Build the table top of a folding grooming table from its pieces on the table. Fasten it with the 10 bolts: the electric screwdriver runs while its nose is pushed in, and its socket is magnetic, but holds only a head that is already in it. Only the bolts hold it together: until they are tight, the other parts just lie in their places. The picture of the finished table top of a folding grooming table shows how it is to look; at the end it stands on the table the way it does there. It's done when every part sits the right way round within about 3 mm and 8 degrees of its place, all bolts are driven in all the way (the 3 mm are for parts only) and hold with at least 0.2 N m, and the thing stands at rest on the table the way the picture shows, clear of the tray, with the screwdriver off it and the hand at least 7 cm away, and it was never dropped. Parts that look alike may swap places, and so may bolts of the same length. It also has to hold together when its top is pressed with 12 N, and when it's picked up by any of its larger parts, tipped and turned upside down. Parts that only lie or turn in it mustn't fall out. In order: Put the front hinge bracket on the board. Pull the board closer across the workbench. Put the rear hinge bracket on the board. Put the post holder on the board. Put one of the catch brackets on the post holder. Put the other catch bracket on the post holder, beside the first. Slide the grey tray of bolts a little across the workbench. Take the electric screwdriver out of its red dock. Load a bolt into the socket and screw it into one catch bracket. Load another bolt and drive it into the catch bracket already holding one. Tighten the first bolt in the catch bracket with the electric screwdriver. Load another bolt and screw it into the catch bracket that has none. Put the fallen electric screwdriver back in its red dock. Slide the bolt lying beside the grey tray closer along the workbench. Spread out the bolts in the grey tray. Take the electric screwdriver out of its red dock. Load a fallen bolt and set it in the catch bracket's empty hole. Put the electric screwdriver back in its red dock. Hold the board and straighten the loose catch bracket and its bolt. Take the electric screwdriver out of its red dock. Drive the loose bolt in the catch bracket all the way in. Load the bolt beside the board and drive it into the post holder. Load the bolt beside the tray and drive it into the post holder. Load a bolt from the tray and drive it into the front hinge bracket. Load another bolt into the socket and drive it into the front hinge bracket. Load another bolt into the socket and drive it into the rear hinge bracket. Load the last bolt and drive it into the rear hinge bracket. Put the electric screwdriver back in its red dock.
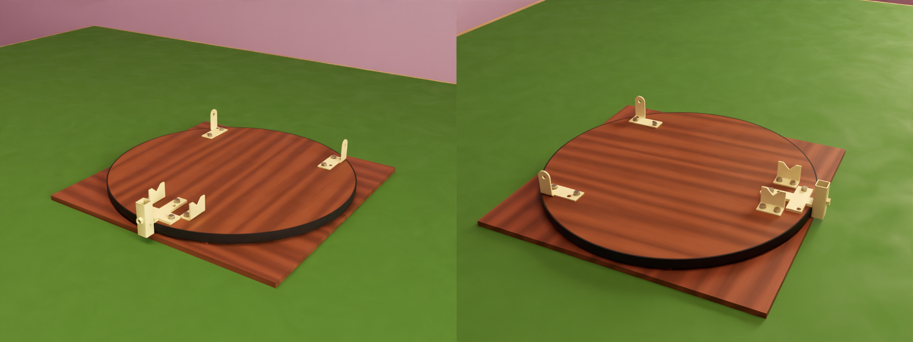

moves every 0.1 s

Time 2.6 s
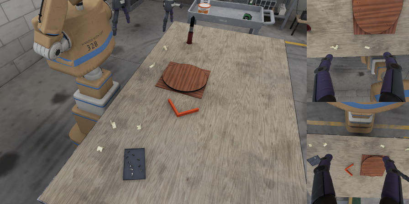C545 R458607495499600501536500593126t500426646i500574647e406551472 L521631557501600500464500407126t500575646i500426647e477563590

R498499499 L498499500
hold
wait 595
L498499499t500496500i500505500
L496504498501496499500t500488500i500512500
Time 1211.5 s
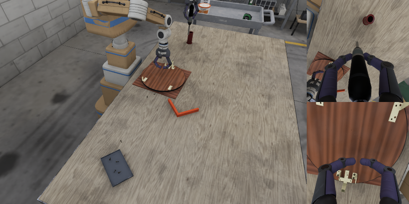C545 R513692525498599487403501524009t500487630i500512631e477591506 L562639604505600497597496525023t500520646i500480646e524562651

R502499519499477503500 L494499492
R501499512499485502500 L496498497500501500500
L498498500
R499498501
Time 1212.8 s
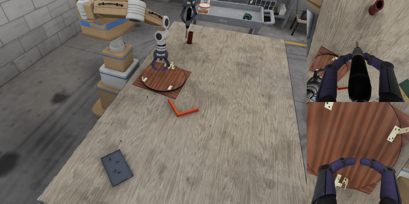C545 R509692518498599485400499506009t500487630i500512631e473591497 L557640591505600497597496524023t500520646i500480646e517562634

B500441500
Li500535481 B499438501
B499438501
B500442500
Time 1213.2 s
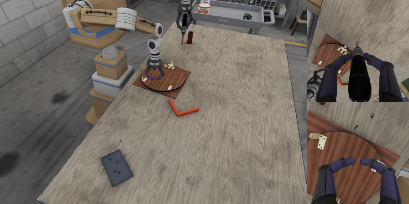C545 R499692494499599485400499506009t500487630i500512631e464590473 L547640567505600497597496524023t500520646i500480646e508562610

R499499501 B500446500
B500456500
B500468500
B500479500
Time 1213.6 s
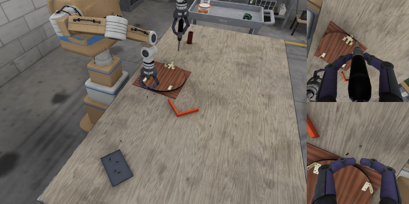C545 R491692472499599486400499506009t500487630i500512631e457591455 L539640545505600497597496524023t500520646i500480646e501562592

hold
hold
hold
hold
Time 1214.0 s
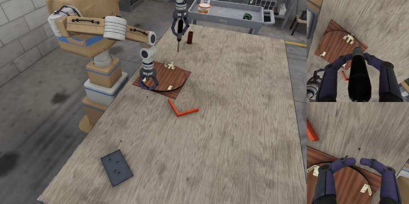C545 R490692471499599485400499506009t500487630i500512631e456591453 L538640544505600497597496524023t500520646i500480646e500562590

hold
hold
hold
hold
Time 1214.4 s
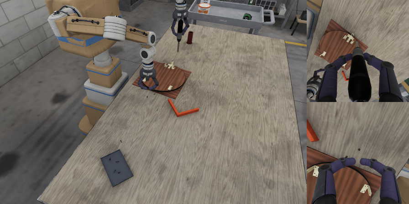C545 R490692471499599485400499506009t500487630i500512631e456591453 L538640544505600497597496524023t500520646i500480646e500562590

hold
hold
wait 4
R499499500
R497509497 L496499498
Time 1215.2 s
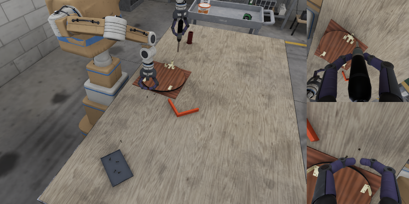C545 R490692471499599485400499506009t500487630i500512631e456591453 L538640544505600497597496524023t500521646i500480646e500562590

R495520494 L494499494
R495517495 L495499495
R497506498
hold
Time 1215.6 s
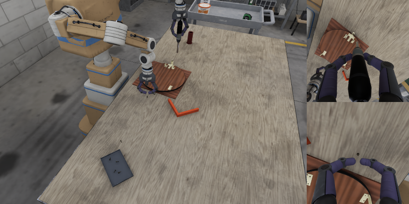C545 R489698469498599485400499506009t500487630i500512631e456595452 L537640542505600497597496524023t500520646i500480646e500562589

L498498501
hold
hold
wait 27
R499498500500502499500t500498500i500503500 L499498502
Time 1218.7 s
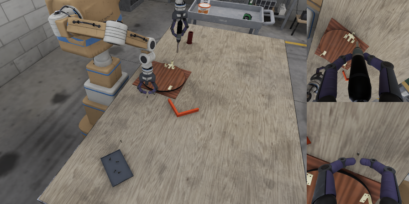C545 R489698469499599485400499506009t500487630i500512631e456595452 L537640542505600497597496524023t500520646i500480646e500562589

R499497500499508498500 L500498504
R498495500498516497500t500498500i500502500 L501498505
R498494500497525495500 L500498504
R498492500496532494500 L499498503
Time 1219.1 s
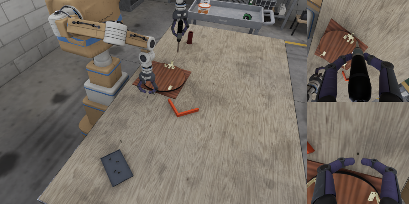C545 R489697469500599484403503523013t500485630i500515631e456596452 L538640543505600497597496524023t500520646i500480646e500562590

R498492499496536493500
R499491499496538491500
R498491499496540490500
R498491499496540490500e503495507
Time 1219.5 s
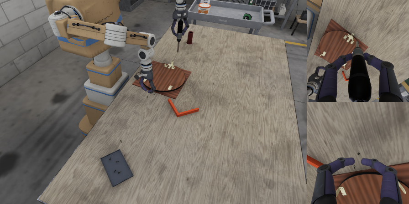C545 R489694468501598478431516570013t500485630i500515631e456597452 L538640544505600497597496524023t500520646i500480646e500562590

R498492499497540489500e504491510 Le500502497
R499493499497540489500e503493510
R499495500497541488500 Le502499498
R498500500497541487500e504501510
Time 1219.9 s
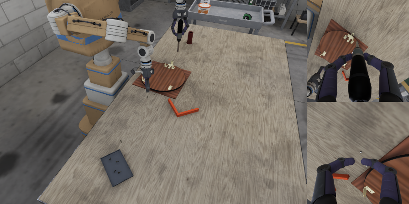C545 R490691467502596472495528596013t500485630i500515631e457594455 L538640544505600497597496524023t500520646i500480646e500562590

R498502499497540486500 Le498505496
R500502500497540485500e504501512
R498506500497540486500 Le498505497
R500503500497539485500e504504511
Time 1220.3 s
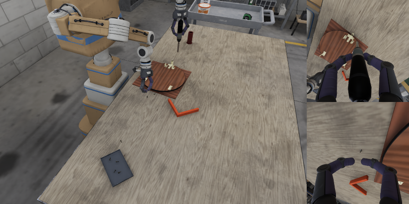C545 R490692467504595468549527583013t500485630i500515631e458596459 L538640543505600497597496524023t500520646i500480646e500562590

R498507499498538484500e503505510 Le498505496
R499503498498536484500 L498496500
R498504499498534485500e502507507
R497505500499529487500e502505509 Le501503497
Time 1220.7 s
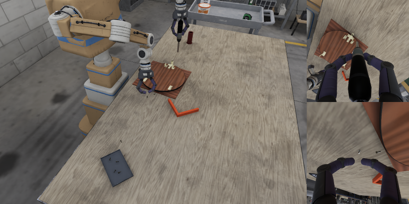C545 R489696466505592462593510536013t500485630i500515631e459598462 L538640544505600497597496524023t500520646i500480646e500563590

R498502500499521490500
R499500500499513493500
R497501500500506497500
hold
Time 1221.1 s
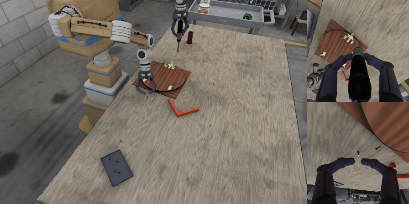C545 R489697466506591460599500515013t500485630i500515631e460599464 L538640544505600497597496524023t500520646i500480646e500563590

hold
hold
hold
R499501500
R499505500
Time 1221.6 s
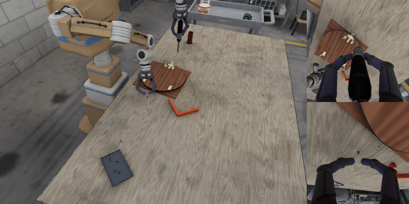C545 R489697466506591460599500515013t500485630i500515631e460600463 L538640544505600497597496524023t500520646i500480646e500562590

R498509500
R498510500
R500507500
R500503500
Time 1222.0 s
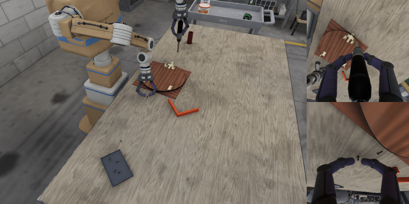C545 R489701466506591460599500515013t500485630i500515631e460603464 L538640544505600497597496524023t500520646i500480646e500562590

hold
hold
Rt500506500i500495500
hold
R498499500i500495500
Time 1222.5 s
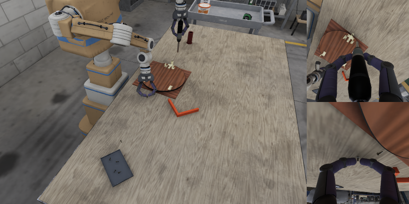C545 R489702466506591460599500515005t500490630i500511631e460603464 L538640544505600497597496524023t500520646i500480646e500562590

Rt500504500i500495500
Rt500503500i500495500
Rt500503500i500495500
Rt500499499i500499499
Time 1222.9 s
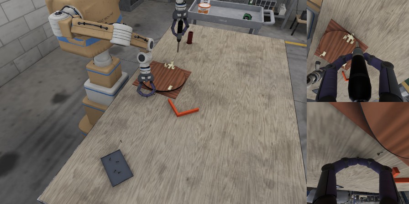C545 R489702466506591460599500515000t500493630i500507631e460603464 L538640544505600497597496524023t500520646i500480646e500562590

Rt500502498i500496497
Rt500504497i500493495
Ri500494497
hold
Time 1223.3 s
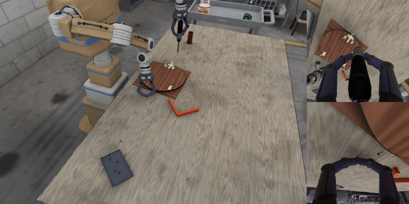C545 R489702466506591460599500515000t500492630i500506630e460603464 L538640544505600497597496524023t500520646i500480646e500562590

hold
R499498500501500500500i500493496
R499497499504500501500
R499497499509500501500
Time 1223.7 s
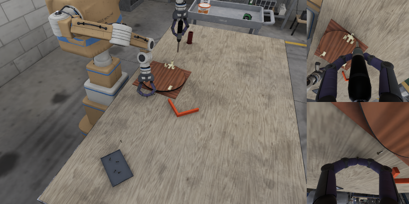C545 R489701465505592462599500515000t500492630i500506631e459602463 L538640544505600497597496524023t500520646i500480646e500562590

R499498499514500502500
R499498499517500502500
R499498499518500502500e487495470
R499499499519500502500
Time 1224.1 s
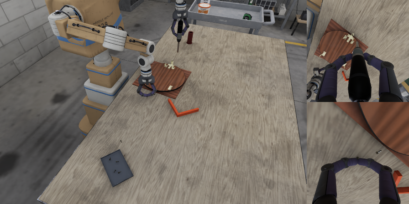C545 R489701466502599488599500515000t500492630i500506631e455600450 L538640543505600497597496524023t500520646i500480646e500562590

R499499499518500502500
R499499499518500503500
R499499499519500503500
R498499500519500502500
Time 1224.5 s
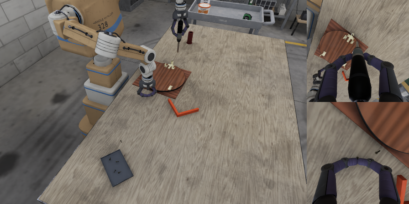C545 R489702466497599515599500515000t500492630i500506631e449601439 L538640543505600497597496524023t500520646i500480646e500562590

R498499500518500502500
R499500499518500502500
R499500499518500502500
R499500499517500502500t500502499i500496498
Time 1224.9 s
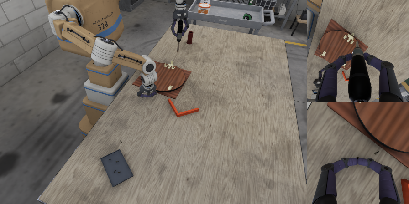C545 R489702466494592538599500515000t500492630i500506630e445606435 L538640543505600497597496524023t500520646i500480646e500562590

R498499500513500502500t500501500i500499500
R498499501509500501500t500498500i500502500
Rt500496500i500504500
Rt500492500i500509500
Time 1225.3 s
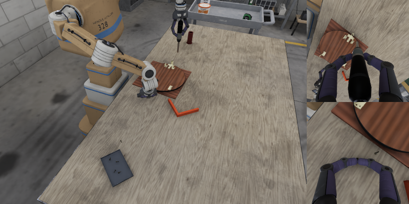C545 R489702466492586551599500515002t500490630i500508631e445609436 L538640543505600497597496524023t500520646i500480646e500562590

R499498501t500494500
R499495501t500493500i500509500
R498488501t500485501i500515500
R498482501t500487501
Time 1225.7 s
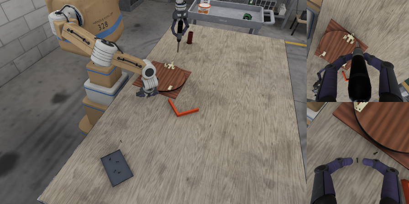C545 R489699466493586551599500515027t500477631i500521631e445608435 L538640543505600497597496524023t500520646i500480646e500562590

R499478501i500510500
R498481502
R498489502
Rt500500499
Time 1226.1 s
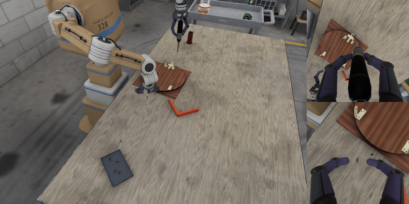C545 R489693466493586550599499515040t500471631i500528631e444604433 L538640543505600497597496524023t500520646i500480646e500562590

hold
hold
hold
hold
hold
hold
hold
hold
R499498501
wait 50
R499499501497500500500t500513500i500488500
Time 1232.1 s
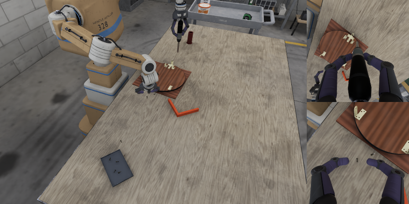C545 R489693466492586550599500515039t500472630i500528631e444604433 L538640543505600497597496524023t500520646i500480646e500562590

R499501500492500499500 L499498501
R498504501486500498500i500488500
R498507501480499497500t500506500i500494500
R498507501479499497500t500501500
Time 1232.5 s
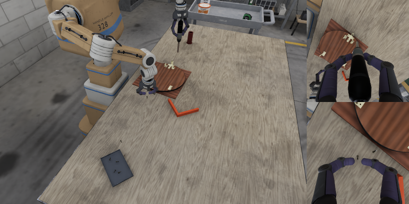C545 R489696465495596529599500516013t500485630i500515631e445602434 L538640543505600497597496524023t500520646i500480646e500562590

R499505500483499497500t500496499i500496498
R500503499489500498500t500499498i500492496
R500500500495500499500i500492496
Ri500494498
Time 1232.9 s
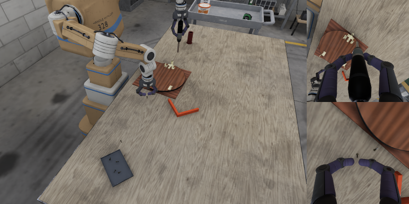C545 R490698465498599516599500516007t500484628i500508628e447600437 L538640543505600497597496524023t500520646i500480646e500562590

Rt500502500
R498499501t500502500 L498498501
Rt500502502i500506504
Ri500506503
hold
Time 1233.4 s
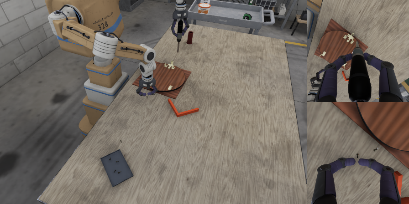C545 R489698465498599516599500516006t500486629i500509629e447600437 L538640543505600497597496524023t500520646i500480646e500562590

hold
hold
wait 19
R499501501
R499508501
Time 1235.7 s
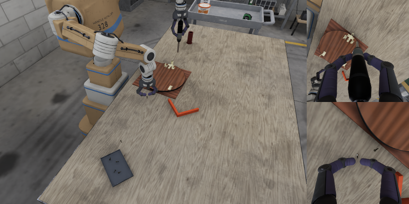C545 R489699465498599516599500516009t500487630i500512630e447601437 L538640543505600497597496524023t500520646i500480646e500562590

R499512501
R499509500
R498505500
R499504500
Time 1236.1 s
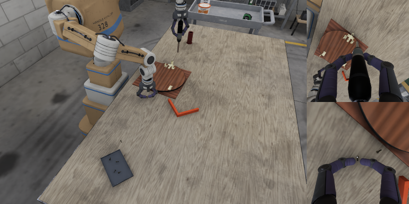C545 R489703465498599516599500516009t500487630i500512630e447604438 L538640543505600497597496524023t500520646i500480646e500562590

R499503500
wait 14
Rt500501500
hold
R498499500t500500501
Rt500500501
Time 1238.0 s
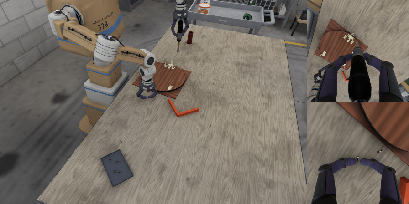C545 R489704465498599516599500516008t500488630i500512630e447605438 L538640543505600497597496524023t500520646i500480646e500562590

R498500500
Rt500503501i500497501
Rt500504500i500495500
hold
Rt500504500i500495500
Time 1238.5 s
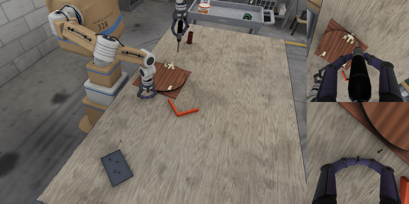C545 R489704464498599516599500516001t500491630i500509630e447605438 L538640543505600497597496524023t500520646i500480646e500562590

Ri500495500
Rt500503501
Rt500501499i500496498
Rt500504497i500492495
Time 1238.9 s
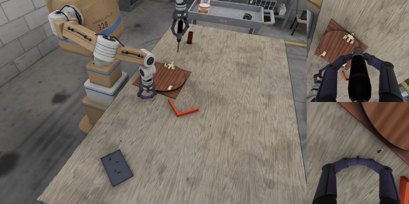C545 R489704464498599515599499516000t500493630i500507631e447605438 L538640543505600497597496524023t500520646i500480646e500562590

Rt500507494i500488491
Rt500507495i500488492
hold
hold
hold
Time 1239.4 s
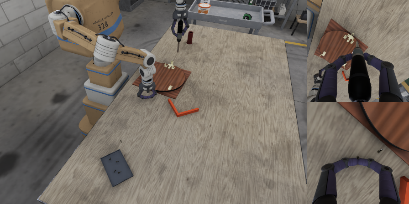C545 R489704464498599516599499516000t500493629i500506630e447605438 L538640543505600497597496524023t500520646i500480646e500562590

hold
hold
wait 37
R498499501 L493498500
R499496501 L485497498500499500500
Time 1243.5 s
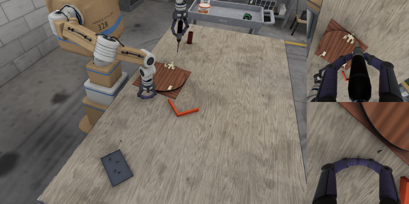C545 R489704464498599516599499516000t500493629i500506630e447605438 L537640543505600497597496524023t500520646i500480646e500562590

R499491502500501500500 L474495497500496500500
R499485503500501499500 L463494495499495500500e496490507
R500482506502503497500 L459494495500495500500
R501480512505506495500e492491490 L458492495500494501500e494490501
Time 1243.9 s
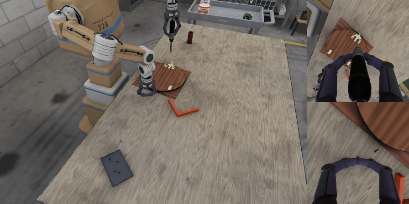C545 R489699466500599517599497514000t500493629i500506630e446602435 L523639541506600497595495530023t500520646i500480646e499558594

R503483517507508493500 L465493495500495501500e493490499
R505486522509510491500 L475495497500497501500
R504489525511511490500 L486497499
R504490525512512490500
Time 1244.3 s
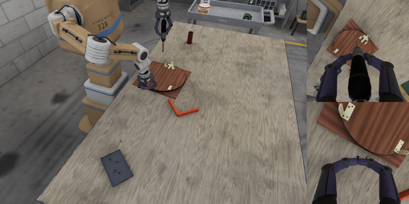C545 R492693475516595528599484498000t500493629i500506630e440602429 L512637539506600497594496535023t500520646i500480646e497555594

R504492526513512490500 L498498501
R505492527514511490500
R506492528514511490500
R506492529514511491500e488518494
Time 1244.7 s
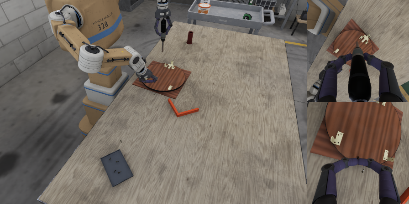C545 R494690487535584542593473477000t500493629i500506630e433609424 L512637539505600497594496535023t500520646i500480646e497555594

R506493529515510491500 Le498498498
R506493528516510491500
R505493527516510491500
R504493528516509491500
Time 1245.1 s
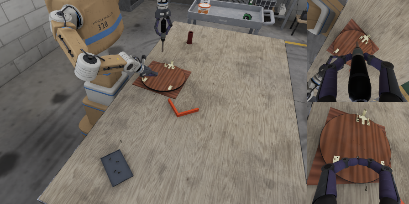C545 R497687499551568553585470456000t500493629i500506630e428619423 L512637539505600497594496535023t500520646i500480646e496554594

R505492528517508491500
R506493528517508492500
R505494528517508492500e493530512
R505494529518507492500
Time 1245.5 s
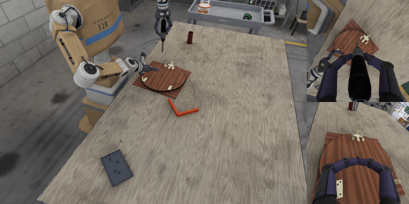C545 R500683511564548560575475439000t500493629i500506630e424631426 L512637539505600497594496535023t500520646i500480646e496554594

R505494529518507492500
R505493528518506492500
R506493528518505492500
R507493528518505492500
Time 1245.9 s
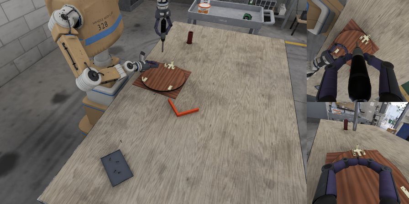C545 R503681521573527563568485428000t500493629i500506630e421645435 L512637539505600497594496535023t500520646i500480646e496554594

R508494527517504493500e501526532
R509495527516503493500
R512496526512502495500
R515497522508502497500
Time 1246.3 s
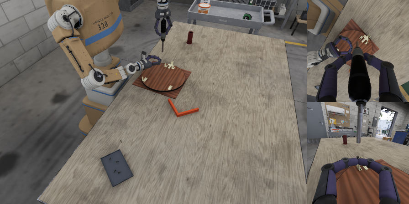C545 R508678534578503563563498422000t500493629i500506630e422654449 L512637539505600497594496535023t500520646i500480646e496554594

R514497516504501498500
R511498511t500506497i500490494
R506498506t500503498i500493496
R501498503t500502499i500496498
